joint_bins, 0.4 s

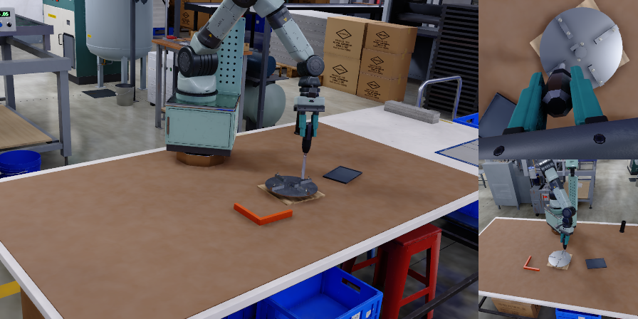R joints -42 36 33 114 -57 39 -78, 224 390 209, 27 6 -96, 24 -97 0, 29. Camera 1976 261 739, -94 -5 -35, -8 99 7

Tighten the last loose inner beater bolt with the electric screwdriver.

127 129 127 129 127 127 129 0
